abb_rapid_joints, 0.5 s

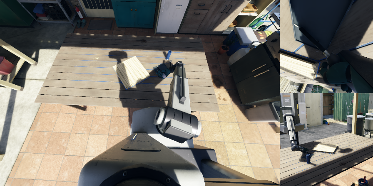R joints 19 63 170 47 -107 60, 549 18 60, -18 97 16, -23 12 -97, 0, tips 35 66 101, 18 32 74, 5 29 74, -8 26 68, -20 28 68. Torso joints 690. Base. Camera 10 172 884, 36 1 -93, 3 -100 0
MoveAbsJ [19.3,63.2,169.6,47.5,-106.8,60.3], vmax, fine, tool0;
g_MoveTo 0.0;
Set_thumb [35.3,65.8,101.4];
Set_index [18.3,31.9,74.5];
Set_middle [5.1,29.1,73.9];
Set_ring [-8.4,26.0,68.3];
Set_little [-19.6,27.5,67.8];
Set_torso [690.2];
Set_base [0.0,0.0,0.0];

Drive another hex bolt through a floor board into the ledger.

MoveAbsJ [19.3,63.8,177.8,46.5,-108.7,60.1], vmax, fine, tool0;
Set_thumb [34.3,68.3,99.7];
Set_index [19.6,31.8,74.0];
Set_middle [5.2,29.1,73.8];
Set_ring [-8.3,27.1,56.3];
Set_little [-18.5,28.6,49.0];
Set_base [0.1,0.1,0.0];
